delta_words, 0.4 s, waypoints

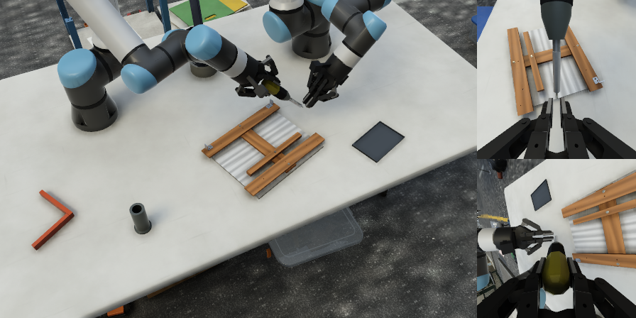R 77 842 928, 61 74 28, -68 67 -30, 33. L 214 956 992, -57 78 -27, -42 0 91, 11. Camera 1073, -1 78 62, 100 1 0

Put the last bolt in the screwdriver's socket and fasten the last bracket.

R left 14 up 3 away 15 tipnear 2 tipleft 4 close 11 L left 18 up 18 near 12 cw 10 tipright 1
